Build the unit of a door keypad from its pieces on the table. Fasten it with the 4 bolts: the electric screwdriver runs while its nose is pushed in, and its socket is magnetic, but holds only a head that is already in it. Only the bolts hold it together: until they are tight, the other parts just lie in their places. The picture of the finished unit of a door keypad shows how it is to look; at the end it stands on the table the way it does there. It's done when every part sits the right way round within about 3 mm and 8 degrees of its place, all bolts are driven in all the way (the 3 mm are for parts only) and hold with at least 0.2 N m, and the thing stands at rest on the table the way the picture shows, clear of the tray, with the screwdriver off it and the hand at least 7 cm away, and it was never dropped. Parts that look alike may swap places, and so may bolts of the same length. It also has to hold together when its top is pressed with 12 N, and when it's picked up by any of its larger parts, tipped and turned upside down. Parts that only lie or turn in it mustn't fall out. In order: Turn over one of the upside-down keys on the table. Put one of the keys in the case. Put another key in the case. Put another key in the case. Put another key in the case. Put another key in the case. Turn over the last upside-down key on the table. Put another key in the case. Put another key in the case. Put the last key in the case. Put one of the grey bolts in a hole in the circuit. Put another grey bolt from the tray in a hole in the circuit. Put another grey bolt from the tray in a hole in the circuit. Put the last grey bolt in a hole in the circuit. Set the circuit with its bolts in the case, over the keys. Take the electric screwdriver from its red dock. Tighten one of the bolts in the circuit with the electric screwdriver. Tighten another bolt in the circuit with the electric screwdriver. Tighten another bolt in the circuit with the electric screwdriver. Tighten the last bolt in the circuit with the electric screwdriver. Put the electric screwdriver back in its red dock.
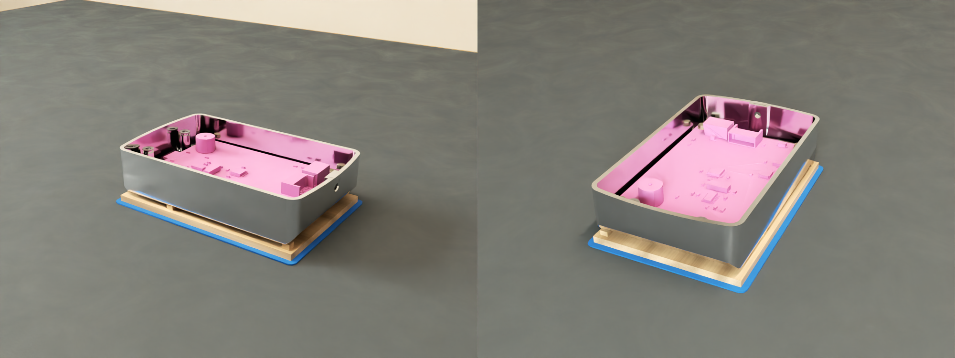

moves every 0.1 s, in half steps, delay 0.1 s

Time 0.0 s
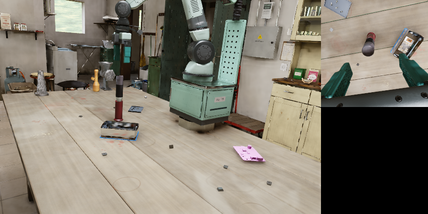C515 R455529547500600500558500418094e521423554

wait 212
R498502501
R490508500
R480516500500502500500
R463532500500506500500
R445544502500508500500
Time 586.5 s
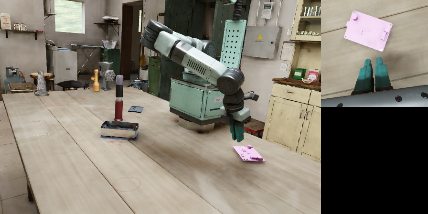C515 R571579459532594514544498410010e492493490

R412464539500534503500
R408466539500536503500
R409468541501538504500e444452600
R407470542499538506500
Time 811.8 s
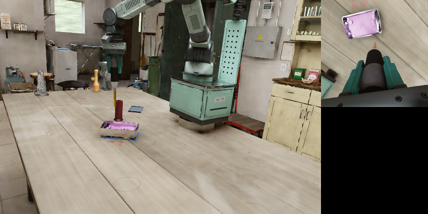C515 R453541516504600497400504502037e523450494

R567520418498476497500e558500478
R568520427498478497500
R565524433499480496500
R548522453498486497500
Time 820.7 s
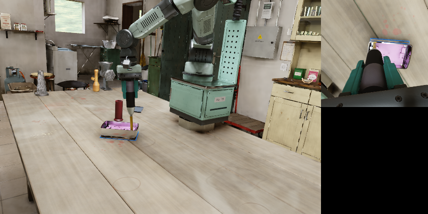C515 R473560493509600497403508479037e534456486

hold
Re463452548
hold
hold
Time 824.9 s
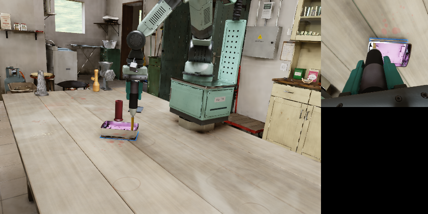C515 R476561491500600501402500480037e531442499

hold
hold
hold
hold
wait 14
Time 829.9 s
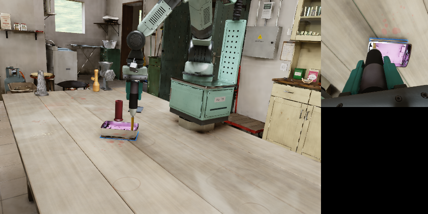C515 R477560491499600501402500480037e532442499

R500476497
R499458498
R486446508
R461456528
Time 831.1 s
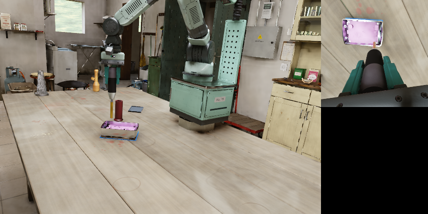C515 R450550510500600500402500480037e515442508

R497498502
hold
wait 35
R498502501
R495510504
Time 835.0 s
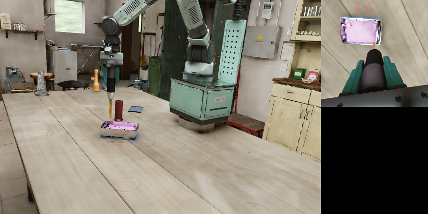C515 R449550511500600500402500480037e514442508

R495520506
R496530505
R501530502
R501522502
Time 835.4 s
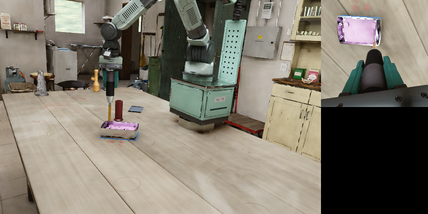C515 R449557512500600500402500480037e511445507

R500512503
R501508502
R500506500
hold
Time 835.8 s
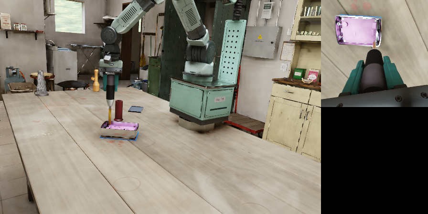C515 R449558512500600500402500480037e510446506

hold
hold
hold
hold
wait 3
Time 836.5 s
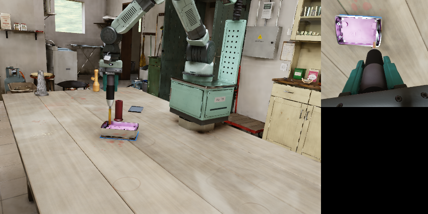C515 R449558512500600500402500480037e510446506

hold
R500504500
hold
R500506500
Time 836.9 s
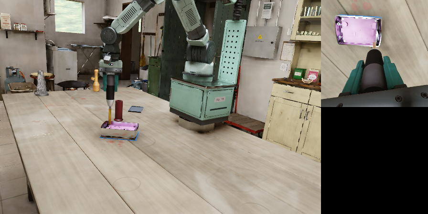C515 R449559512500600500402500480037e510446506

R500506500
R500506500
R500506500
hold
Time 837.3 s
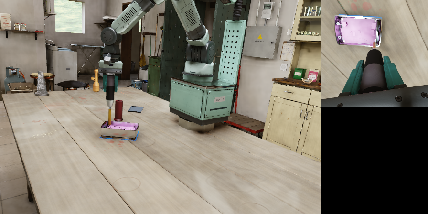C515 R448559512500600500402500480037e509447506

R500506500
hold
R500506500
R502506499
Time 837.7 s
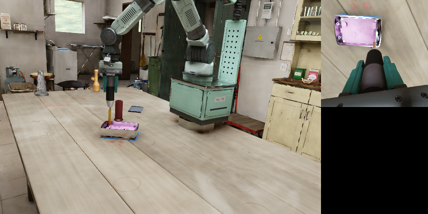C515 R448560512500600500402500480037e509447506

R502508499
hold
R500506500
R500506500
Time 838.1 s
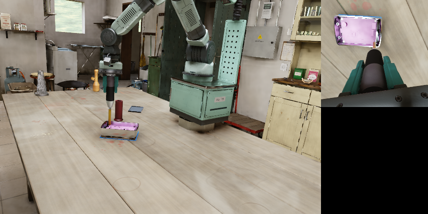C515 R448560512500600500402500480037e509447506

R500508500
hold
hold
R500508500
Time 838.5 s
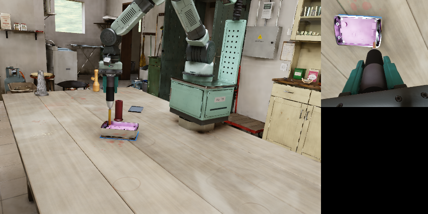C515 R448560512500600500402500480037e509447506

hold
hold
hold
R500508500
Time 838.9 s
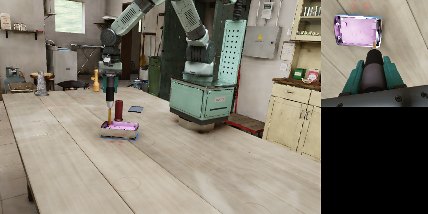C515 R448560512500600500402500480037e509447506

hold
hold
hold
hold
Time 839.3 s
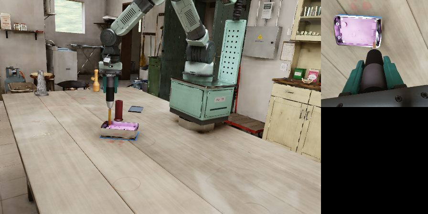C515 R448560512500600500402500480037e509447506

hold
Re482488530
hold
hold
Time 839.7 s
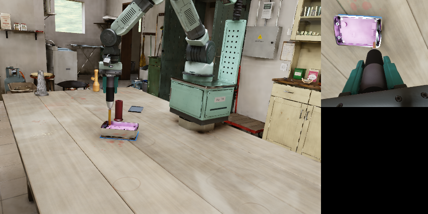C515 R448561512500600500402500480037e507445510

hold
hold
hold
R500508500
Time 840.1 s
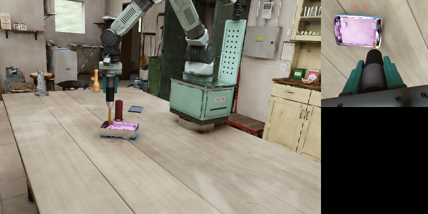C515 R448561512500600500402500480037e507445510

hold
hold
hold
R500508500
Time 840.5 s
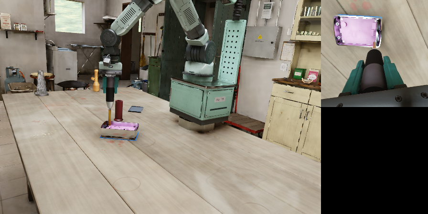C515 R448561512500600500402500480037e507446510

hold
hold
hold
R500508500
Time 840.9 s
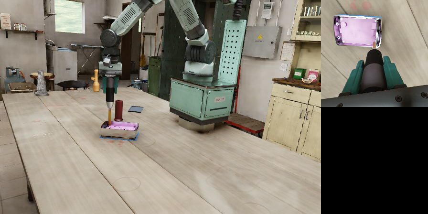C515 R448561512500600500402500480037e507446510

hold
hold
hold
hold
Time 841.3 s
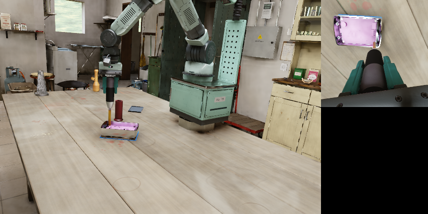C515 R448561512500600500402500480037e507446510

hold
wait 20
Re485494523
hold
hold
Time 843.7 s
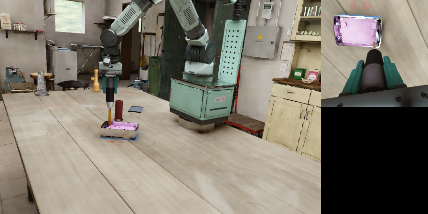C515 R448561512500600500402500480037e506444513

hold
hold
hold
hold
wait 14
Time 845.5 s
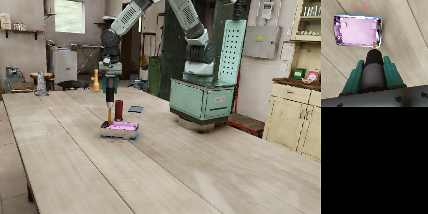C515 R448561512500600500402500480037e506444513

hold
hold
hold
hold
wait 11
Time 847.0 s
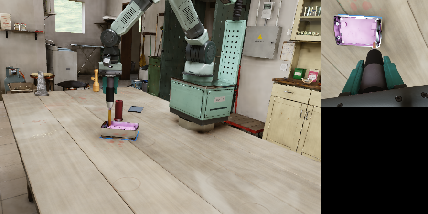C515 R448561512500600500402500480037e506444513

hold
hold
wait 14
R500506500
R500496500
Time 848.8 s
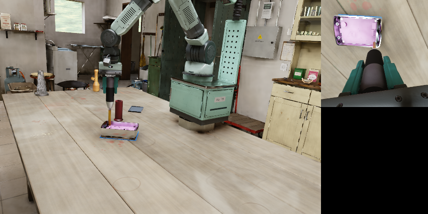C515 R448561512500600500402500480037e506444513

R500480500
R500464500
R500454490
R499452464
